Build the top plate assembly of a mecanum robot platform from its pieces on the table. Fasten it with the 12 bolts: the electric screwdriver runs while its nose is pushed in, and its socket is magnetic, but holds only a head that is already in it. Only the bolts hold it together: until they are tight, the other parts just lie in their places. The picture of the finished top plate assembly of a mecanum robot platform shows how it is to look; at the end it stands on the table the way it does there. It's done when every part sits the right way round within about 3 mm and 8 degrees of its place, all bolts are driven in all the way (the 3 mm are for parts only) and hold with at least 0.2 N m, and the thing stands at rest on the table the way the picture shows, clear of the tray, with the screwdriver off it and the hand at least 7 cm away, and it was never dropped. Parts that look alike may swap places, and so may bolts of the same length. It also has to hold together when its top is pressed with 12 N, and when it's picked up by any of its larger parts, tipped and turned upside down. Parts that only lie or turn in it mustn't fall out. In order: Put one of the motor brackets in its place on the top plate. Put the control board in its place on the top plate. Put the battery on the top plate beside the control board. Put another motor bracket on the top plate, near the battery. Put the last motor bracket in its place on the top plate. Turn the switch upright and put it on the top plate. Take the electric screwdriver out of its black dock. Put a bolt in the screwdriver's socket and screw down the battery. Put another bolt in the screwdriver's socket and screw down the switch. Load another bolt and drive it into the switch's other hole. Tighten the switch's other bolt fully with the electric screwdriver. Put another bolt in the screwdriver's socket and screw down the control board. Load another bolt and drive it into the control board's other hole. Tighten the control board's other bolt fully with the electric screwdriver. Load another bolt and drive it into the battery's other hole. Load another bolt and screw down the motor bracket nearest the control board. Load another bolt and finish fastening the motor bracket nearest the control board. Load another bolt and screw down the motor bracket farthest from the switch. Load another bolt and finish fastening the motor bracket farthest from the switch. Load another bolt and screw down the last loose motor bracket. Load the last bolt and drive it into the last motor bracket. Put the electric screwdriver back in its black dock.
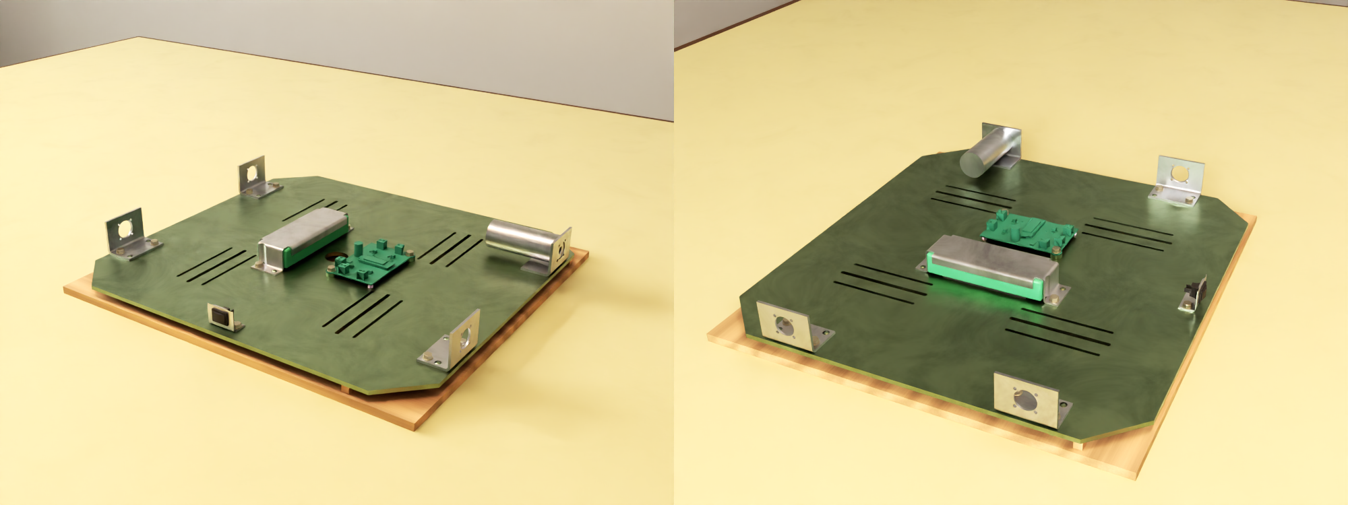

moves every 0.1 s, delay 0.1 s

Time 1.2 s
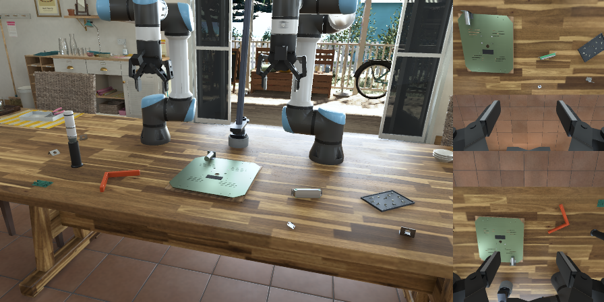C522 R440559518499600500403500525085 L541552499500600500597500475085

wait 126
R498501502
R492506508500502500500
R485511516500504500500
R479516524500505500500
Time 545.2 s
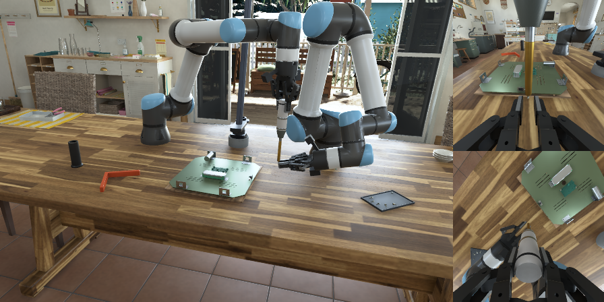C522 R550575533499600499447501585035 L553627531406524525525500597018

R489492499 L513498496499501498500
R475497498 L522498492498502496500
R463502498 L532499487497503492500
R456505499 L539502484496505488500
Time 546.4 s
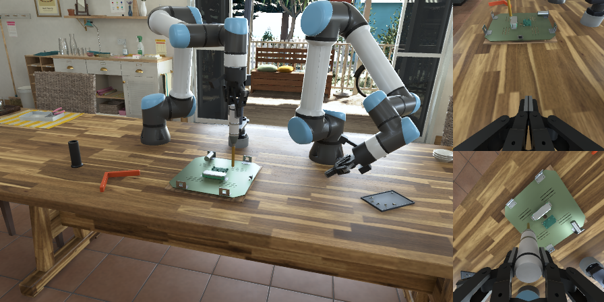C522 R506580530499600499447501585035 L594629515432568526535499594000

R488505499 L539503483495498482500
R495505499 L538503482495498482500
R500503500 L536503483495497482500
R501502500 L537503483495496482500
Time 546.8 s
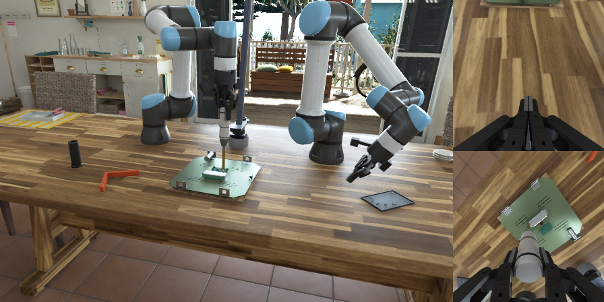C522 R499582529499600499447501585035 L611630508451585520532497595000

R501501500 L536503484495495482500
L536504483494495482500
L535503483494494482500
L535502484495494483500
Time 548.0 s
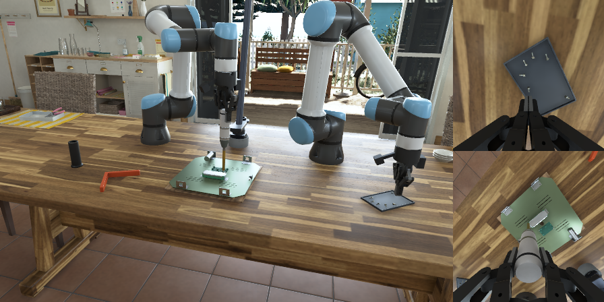C522 R499583529499600499447501585035 L644635493500600500512500599000

hold
L500501500
hold
hold
hold
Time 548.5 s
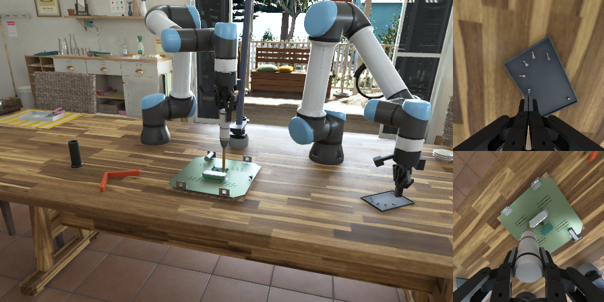C522 R499583529499600499447501585035 L644636493500600500512500599000

hold
hold
hold
hold
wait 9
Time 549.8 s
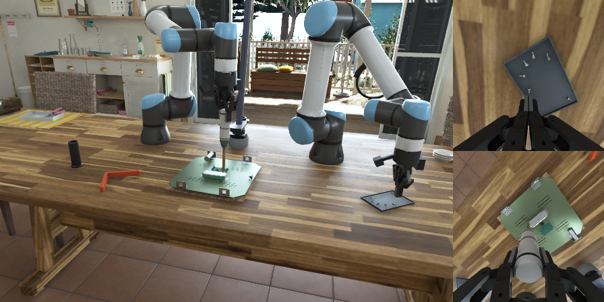C522 R499583529499600499447501585035 L644636493500600500512500599000

hold
hold
hold
hold
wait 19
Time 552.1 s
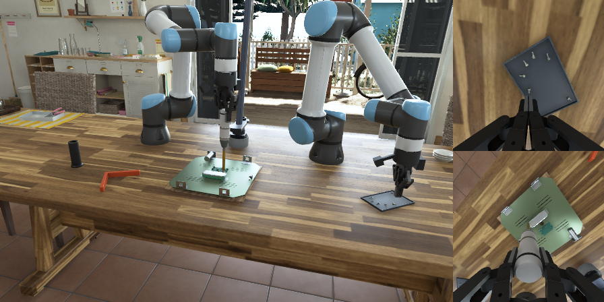C522 R499583529499600499447501585035 L644636493500600500512500599000

hold
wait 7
L501504501
L501510501
L500513501
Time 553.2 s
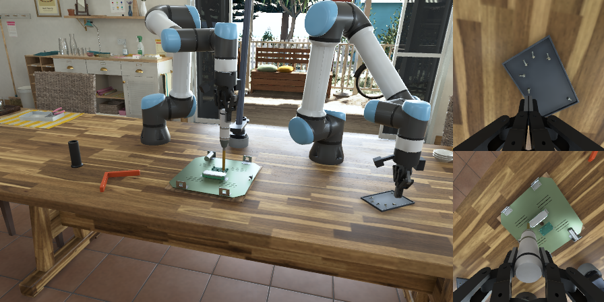C522 R499583529499600499447501585035 L644637493500600500512500599000

L500512500
L500508500
L500505500
L500504500
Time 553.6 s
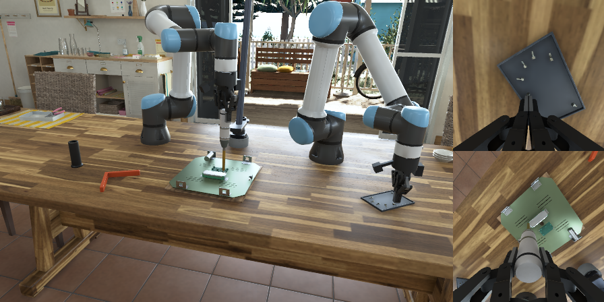C522 R499583529499600499447501585035 L644641493500600500512500599000

L500504500
L500503500
hold
hold
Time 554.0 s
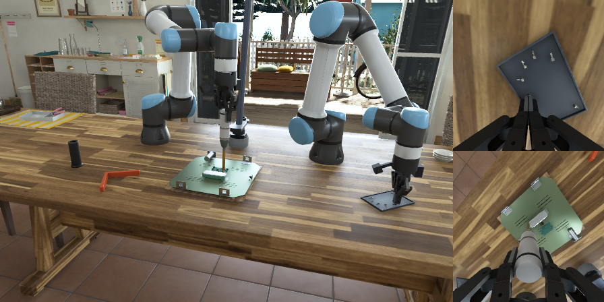C522 R499583529499600499447501585035 L644642493500600500512500599000

hold
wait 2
L499502501
L497502502
L496502504
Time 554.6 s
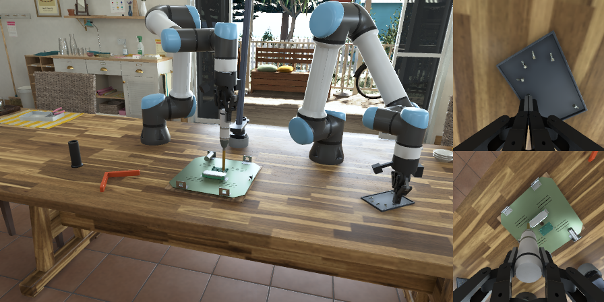C522 R499583529499600499447501585035 L644642494500600500512500599000

L495502504
L495502504
L496502504
L496502504
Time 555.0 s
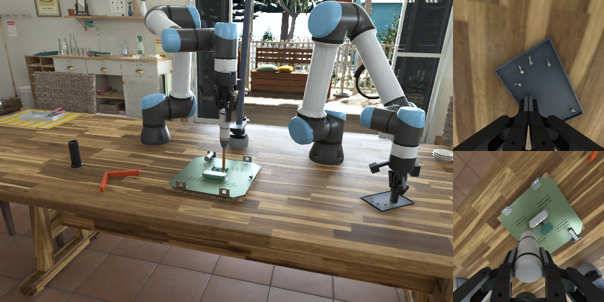C522 R499583529499600499447501585035 L642642495500600500512500599000

L496502504
L495502504
L495502504
L496501504
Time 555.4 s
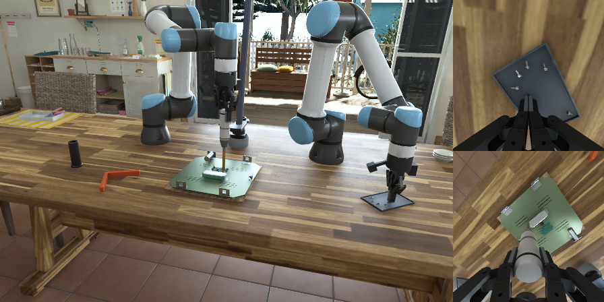C522 R499583529499600499447501585035 L640642496500600499512500599000

hold
hold
L499500500
L500496499500500500514
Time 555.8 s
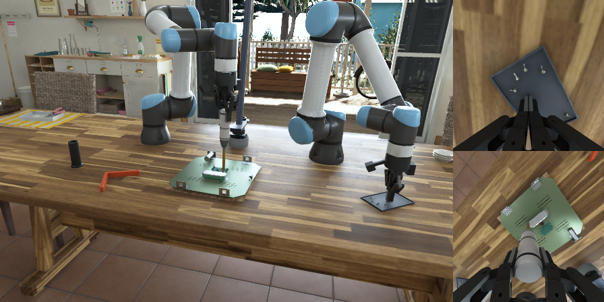C522 R499583529499600499447501585035 L640642497500600500512500599000

L502491499500500500504
L504489498
L506492498500499500500
L507495497500498500500
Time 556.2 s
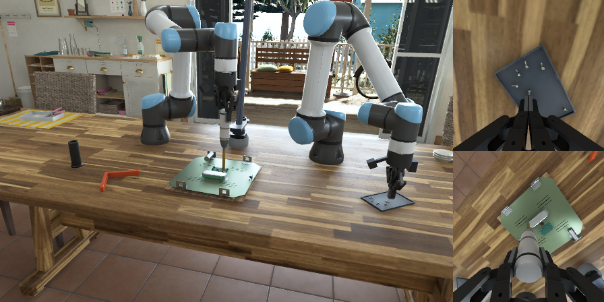C522 R499583529499600499447501585035 L641639497500600500512500599000

L506497498
L504498499500499500500
L503499499
hold
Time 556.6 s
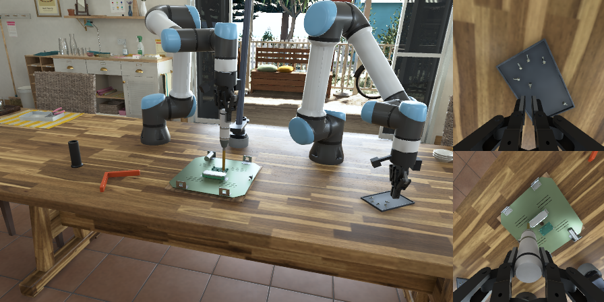C522 R499583529499600499447501585035 L643638496500600500510500599010

hold
L500500500
hold
hold
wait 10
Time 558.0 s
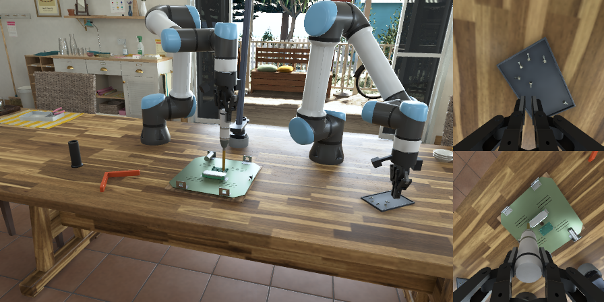C522 R499583529499600499447501585035 L643637496500600500510500599010

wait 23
L500501500500499500503
R504504502 L498506502
R508509504 L496511504500499500494
R508511503 L495512503500499500500
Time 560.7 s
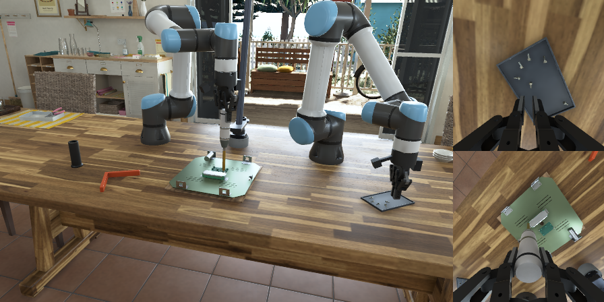C522 R500584530499600499447501585035 L643638496500600500509500600013

R504510501 L497508501
R501510500 L498506501
R499508500 L499504501
R499506500 L499504501
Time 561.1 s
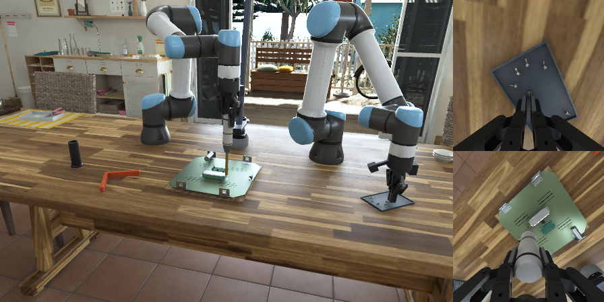C522 R502589530499600499447500585035 L642642497500600500508500600005

R500503500 L499504500
R500502500 L500503500
R499501500
R499501500
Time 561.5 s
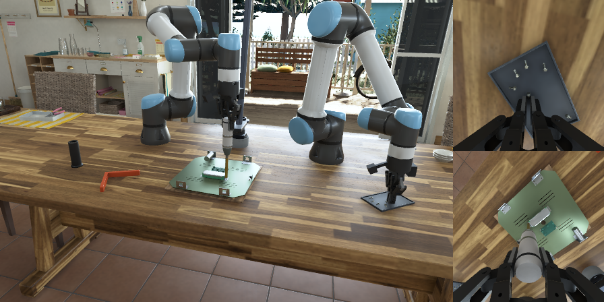C522 R502591530499600499447501585035 L641644497500600500508500600005

R500501500
hold
hold
hold
